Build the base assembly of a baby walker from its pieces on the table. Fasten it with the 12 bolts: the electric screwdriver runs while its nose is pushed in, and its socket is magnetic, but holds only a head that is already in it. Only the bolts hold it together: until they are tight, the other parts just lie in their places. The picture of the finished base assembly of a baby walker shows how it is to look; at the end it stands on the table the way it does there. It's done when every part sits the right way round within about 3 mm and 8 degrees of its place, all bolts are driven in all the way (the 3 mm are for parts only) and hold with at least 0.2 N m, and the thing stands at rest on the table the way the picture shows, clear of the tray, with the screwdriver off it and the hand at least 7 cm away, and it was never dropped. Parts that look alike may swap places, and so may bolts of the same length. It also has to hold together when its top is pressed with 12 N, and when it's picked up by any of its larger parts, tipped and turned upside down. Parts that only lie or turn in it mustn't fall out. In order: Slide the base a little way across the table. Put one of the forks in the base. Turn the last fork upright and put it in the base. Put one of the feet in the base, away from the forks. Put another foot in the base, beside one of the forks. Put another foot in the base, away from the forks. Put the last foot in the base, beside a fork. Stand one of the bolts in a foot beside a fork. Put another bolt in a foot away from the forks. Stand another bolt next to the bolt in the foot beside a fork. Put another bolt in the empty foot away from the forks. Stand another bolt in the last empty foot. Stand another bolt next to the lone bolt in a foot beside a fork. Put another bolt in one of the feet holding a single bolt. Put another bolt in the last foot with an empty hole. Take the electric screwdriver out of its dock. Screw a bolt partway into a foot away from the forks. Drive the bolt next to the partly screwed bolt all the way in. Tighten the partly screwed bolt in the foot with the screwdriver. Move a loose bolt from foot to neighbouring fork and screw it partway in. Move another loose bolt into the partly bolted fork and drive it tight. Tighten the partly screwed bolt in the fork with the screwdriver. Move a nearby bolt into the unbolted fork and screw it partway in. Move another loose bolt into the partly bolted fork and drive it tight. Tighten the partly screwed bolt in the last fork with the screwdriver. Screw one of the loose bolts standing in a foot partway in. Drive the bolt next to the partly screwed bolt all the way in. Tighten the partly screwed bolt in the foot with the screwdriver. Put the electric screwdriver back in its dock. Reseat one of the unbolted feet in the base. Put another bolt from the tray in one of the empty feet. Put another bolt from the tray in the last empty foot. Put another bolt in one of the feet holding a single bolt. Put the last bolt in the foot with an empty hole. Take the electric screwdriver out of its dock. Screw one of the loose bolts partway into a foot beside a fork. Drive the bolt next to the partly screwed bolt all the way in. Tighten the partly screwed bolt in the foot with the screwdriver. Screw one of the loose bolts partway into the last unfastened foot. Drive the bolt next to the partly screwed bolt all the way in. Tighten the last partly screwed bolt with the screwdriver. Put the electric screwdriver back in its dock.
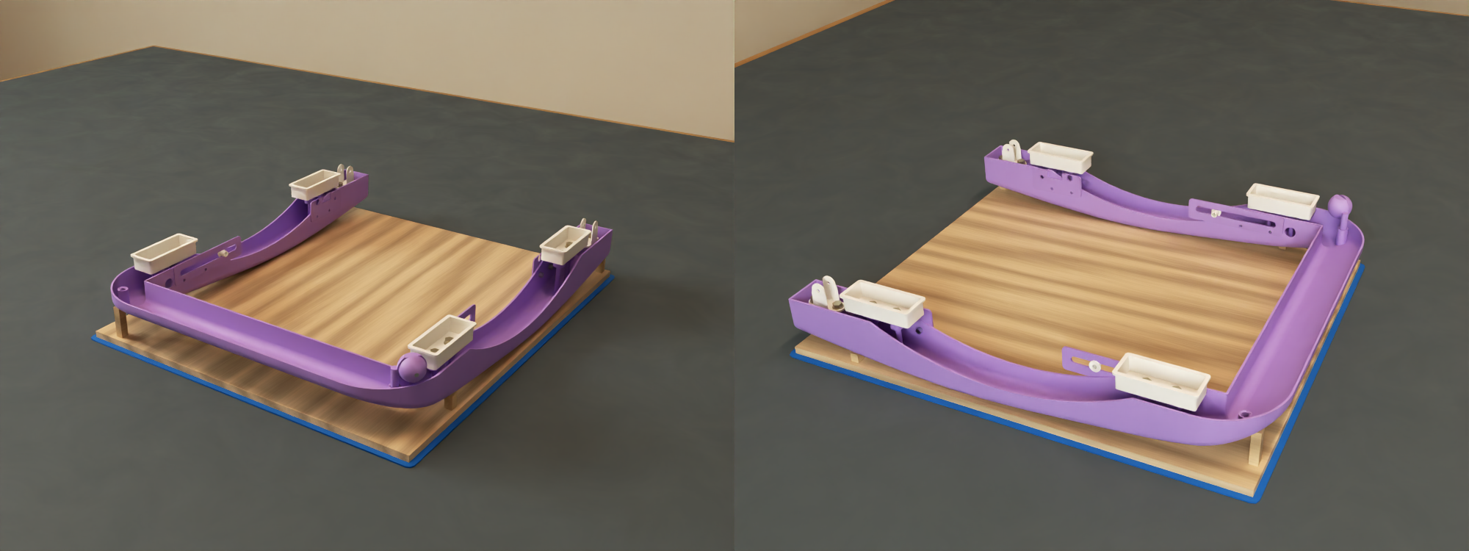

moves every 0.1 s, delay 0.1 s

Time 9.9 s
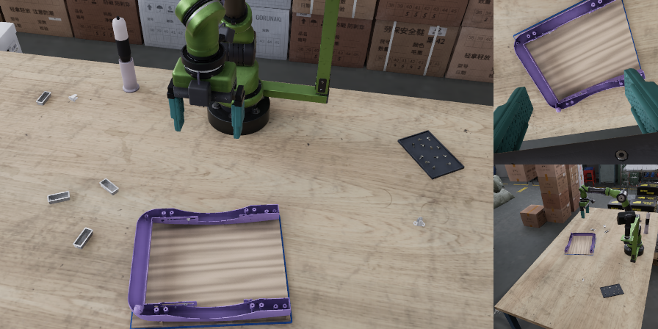C546 R483660427500600500598500481094e491616504

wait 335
R500500500500500500460
R500501500500500500460
R500502500500500500460
R500507500500500500460
R500513501500499500460
R500519501500499500460
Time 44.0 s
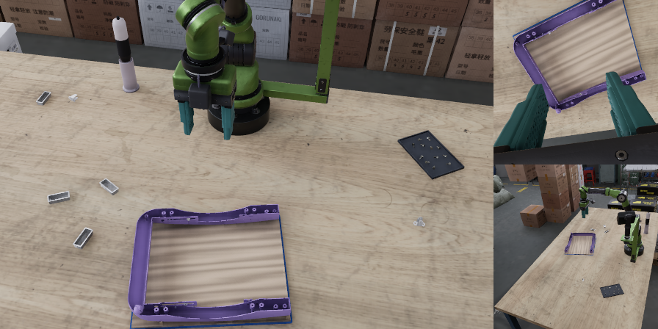C546 R483663427500600500598500482052e491615504

R499526501500499500460
R499530501500498500469
R500532502500497500500
R500533503500496500500
R499533503500496500500
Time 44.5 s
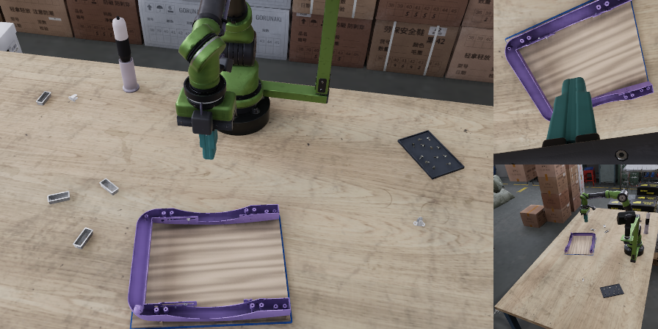C546 R483678428500600500599500486000e491615505

R498532503500496500500
R498532503500495500500
R498533503500495500500
R499533503500495500500
R499533503500495500500
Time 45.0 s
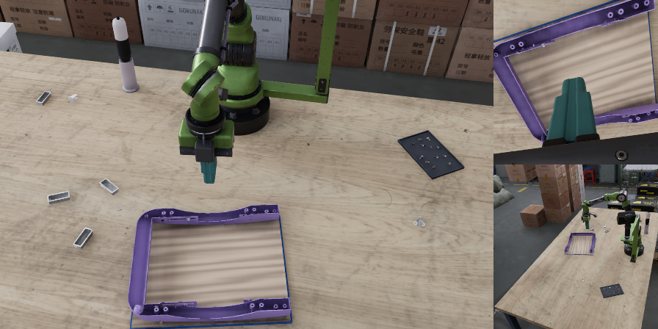C546 R482696430500600500600500494000e490615504

R498532502499496500500
R498533502499496500500
R499533503500497500500
R500533503500497500500
R499533502
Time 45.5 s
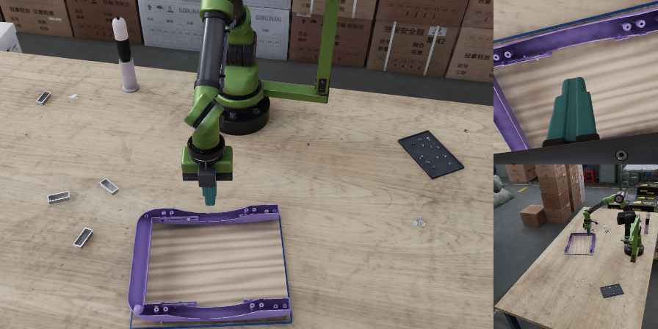C546 R481714431500600500600500501000e489618499

R499532501500498500500
R499530501
R500526501
R500519500
R500512500
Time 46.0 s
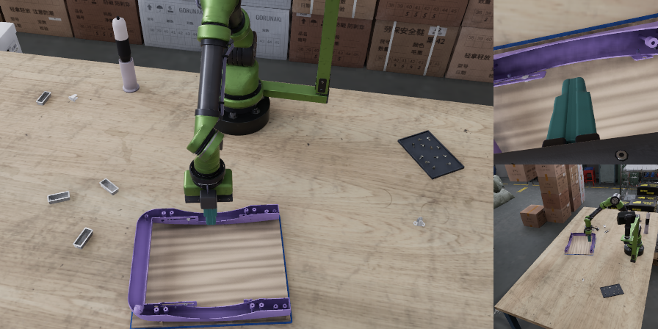C546 R481730432500600500600500504000e488622492

R501506500
hold
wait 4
R500501500
R500503500
R500506500
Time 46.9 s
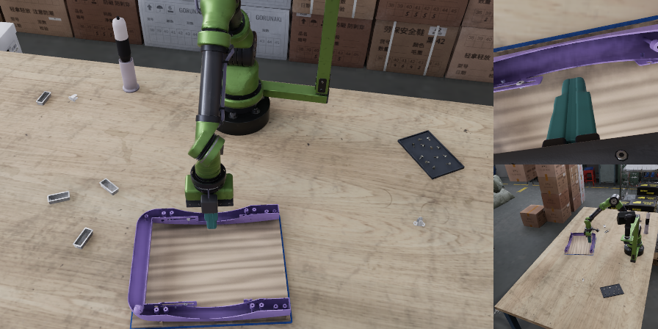C546 R481732432500600500600500504000e487623490

R500511500
R500514500
R500511500500499500500
R500507501
R500503502
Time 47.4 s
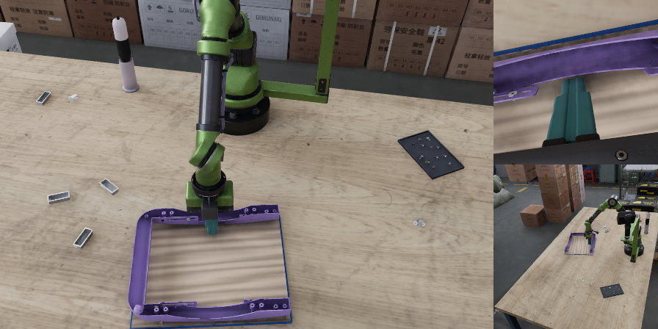C546 R481738432500600500600500504000e487626487

R500501504
R500500507
R500500510
R500500514
R500501518
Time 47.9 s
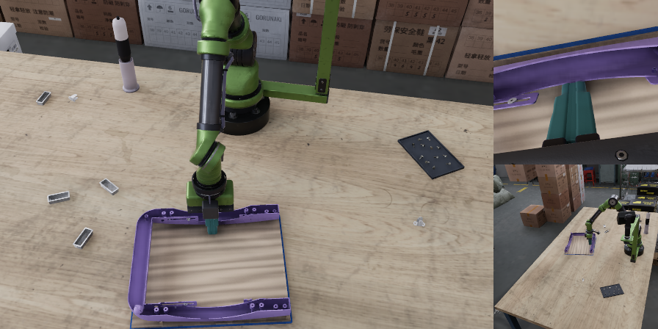C546 R481738433500600498600500505000e487625488

R499501520
R498501521
R497502521
R496502520
R495501518
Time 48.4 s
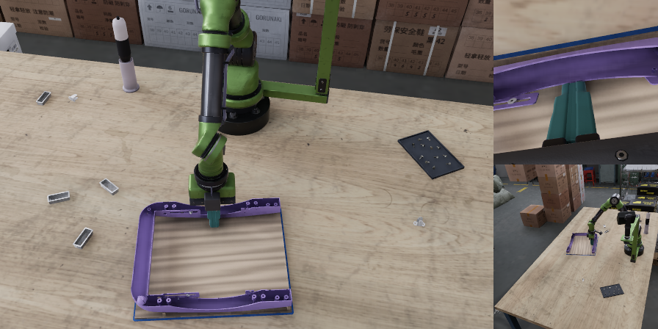C546 R482738438501600497600500505000e487623491

R494501515
hold
hold
R494502511
hold
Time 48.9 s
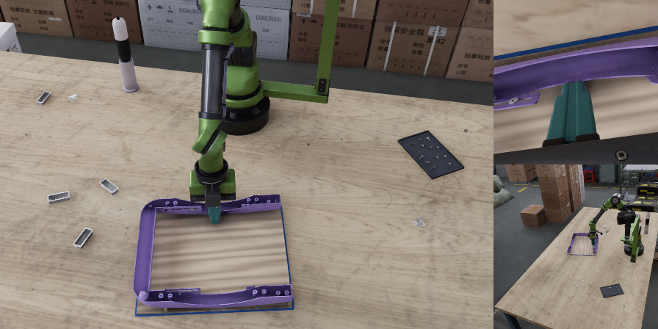C546 R481738440501600497600500505000e487622492

hold
R499501508
R500501504
R500501500
R500501496
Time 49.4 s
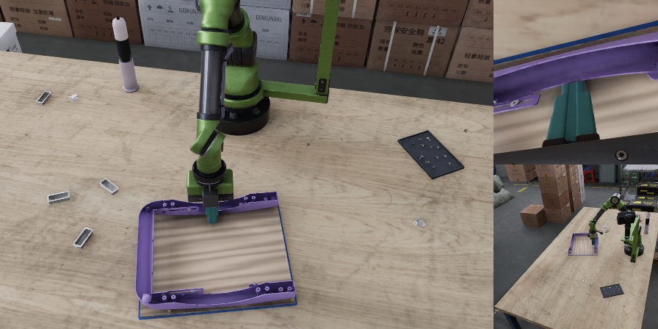C546 R481738440500600499600500505000e487622492

R500496494
R500487496
R500475499
R500463500
R500456500
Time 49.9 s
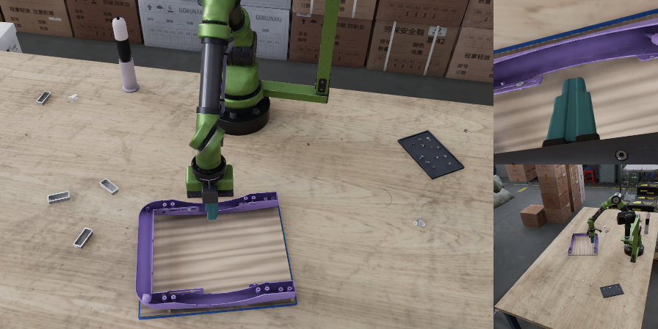C546 R481731439500600500600500505000e487621494

R500455500
R500463500
R500475500
R500487500
R500495500
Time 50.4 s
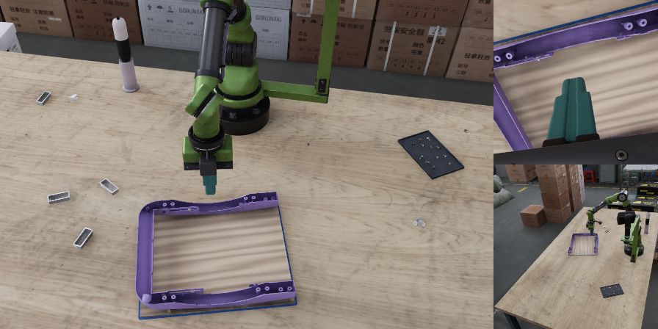C546 R481712439500600500600500505000e489615505

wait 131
R500500500500500500519
R502500500
R505500500500499500500
R512500500500496500500
R521500500500492500500
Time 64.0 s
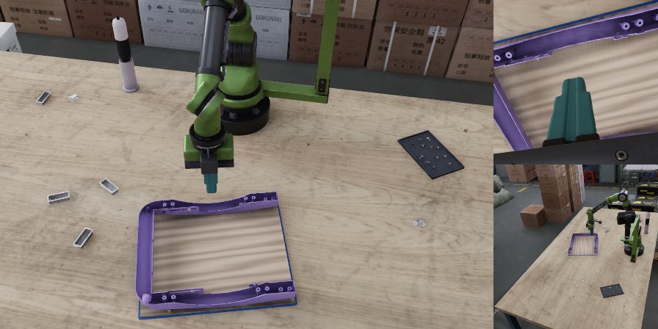C546 R482711439500600500600500505000e490615506

R531499500500489500500
R539499500500486500500
R545500501500484500500
R548501501500484500500
R548501500500484499500
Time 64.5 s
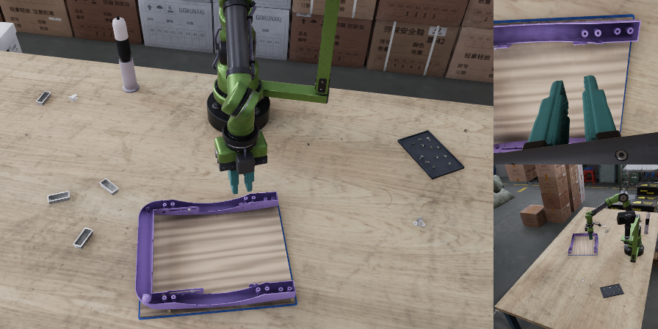C546 R499711439500600500596500527019e493615506

R548500500500484499500
R548500500500484500500
R548500500500483500500
R547499501500483500500
R547499501500484500500
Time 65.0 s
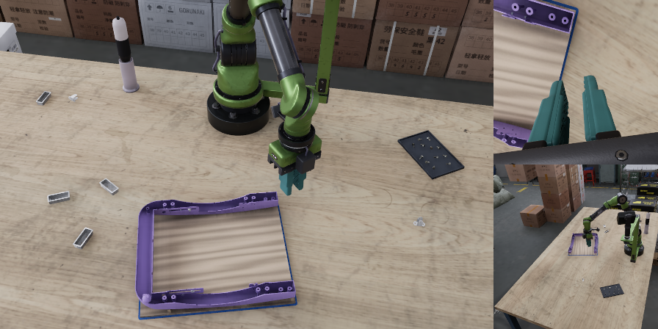C546 R526711439500600500583500555019e499617502

R548500500500484499500
R548500500500484499500
R548500500500483500500
R548501501500483500500
R547504500500484500500
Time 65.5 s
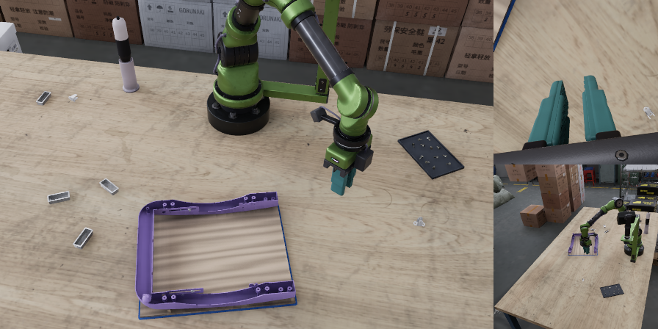C546 R552711439500600501562499578019e508622494

R547508500499484499500
R547514500499484499500
R547519500500484500500
R547525500500484500500
R545530500500484499500
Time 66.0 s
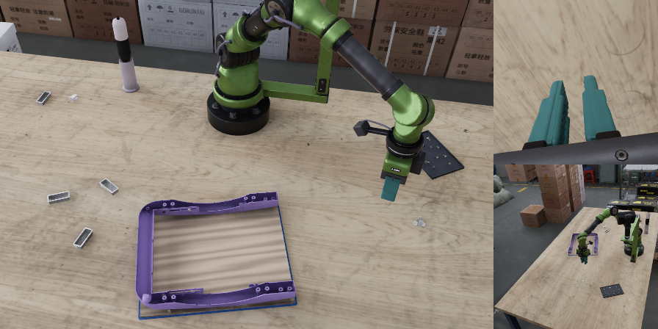C546 R578717439500600501536499593019e522633485

R538531500500487499500
R528529499499490499500
R517523499499494499500
R509516500499497500500
R503510500
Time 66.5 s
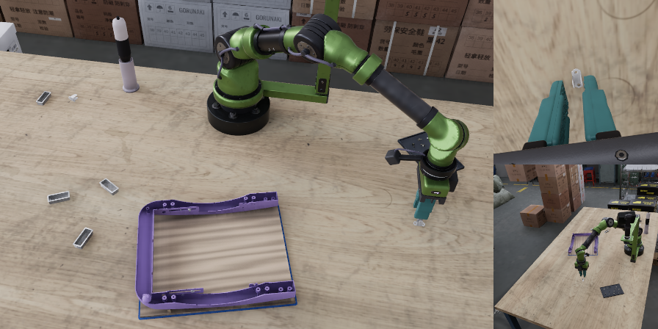C546 R595732439500600501515499599019e535648480

R501505500
hold
hold
hold
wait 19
R500504500
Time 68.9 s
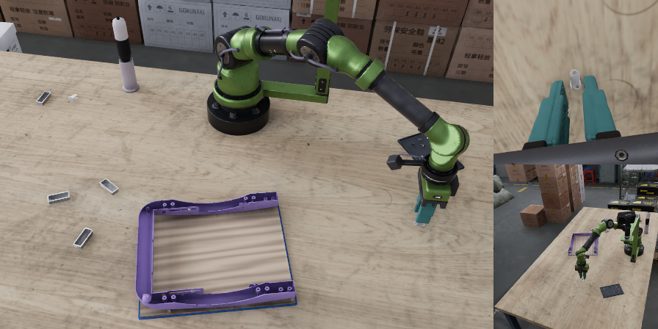C546 R596735439500600500514500599019e536650480

R501508500
R501509500501501501500
R500508500
R500505500500500500500
R500503500500500500495
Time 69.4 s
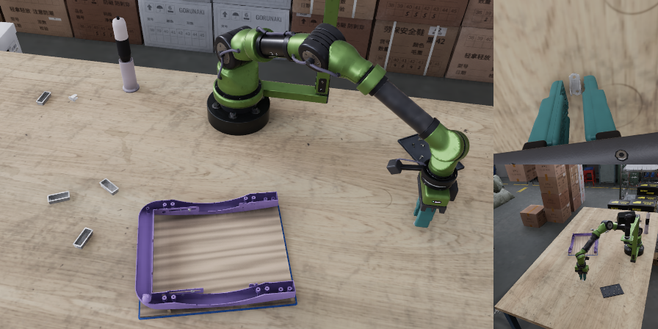C546 R597738439499600501515499599019e537652479

hold
hold
R500500500500500500495
hold
R500500500500500500497
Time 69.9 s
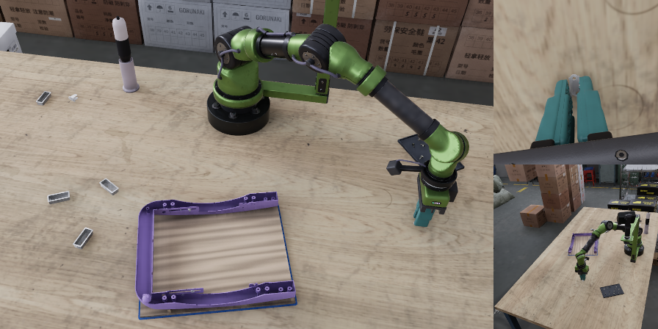C546 R597739439499600501515499599010e537652479

hold
hold
hold
hold
hold
hold
hold
Re503497504
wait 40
R500499500
R500497500
R498493500
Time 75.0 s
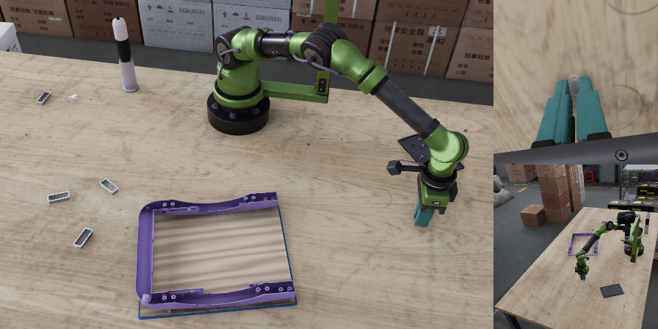C546 R597739439499600501515499599010e538652480

R495484500
R488475501500499500500
R478469503500497500500
R468468504500497501500
R460472505500496501500
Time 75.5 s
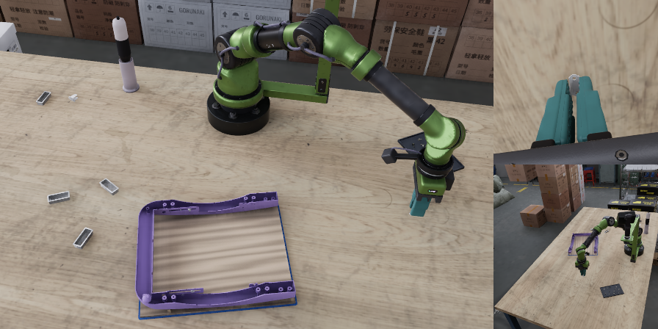C546 R591729439499600501513500599010e533643482

R454479507501495501500
R451487507501496502500
R451494507501496502500
R452499508501495502500
R452501508500495502500
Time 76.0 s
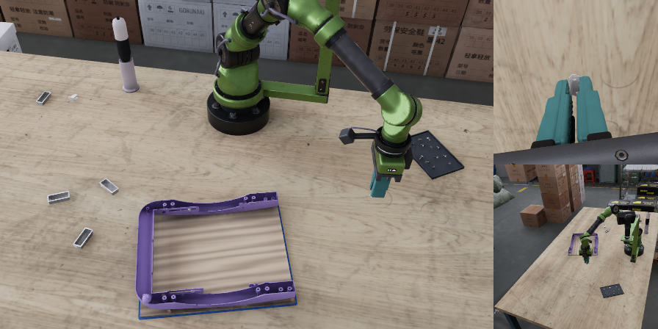C546 R567719443497600501505499600010e516627489

R451501507500496502500
R451500507501496502500
R452500507501495502500
R452500507500495501500
R452500507500496501500
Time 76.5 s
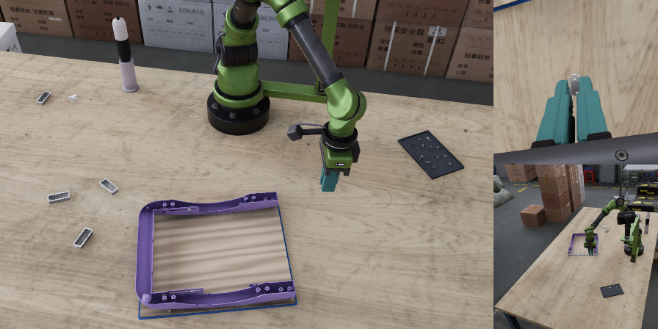C546 R541719447495600501496499600010e504619498

R455502506501496502500
R462508505500496502500
R470512504500497501500
R481514503
R490514502
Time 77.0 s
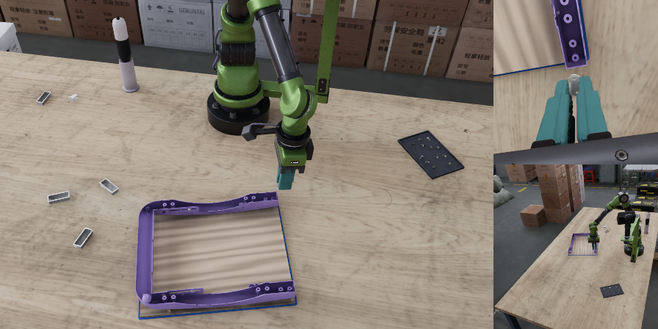C546 R519722450493600500489499599010e497615505

R496510501
R499505500
hold
hold
hold
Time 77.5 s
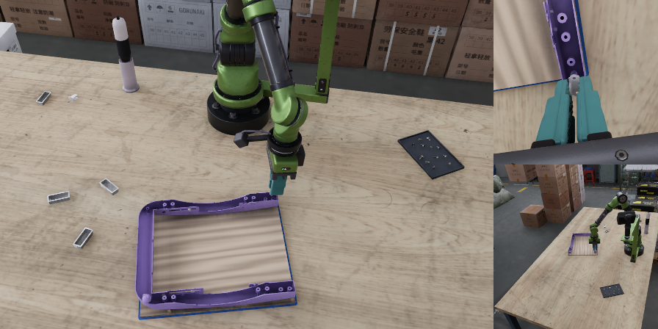C546 R516726451493600501489499599010e496616502

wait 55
R500500500500500498500
R500500499500499496500
R500500499500499495500
R500500500500500496500
hold
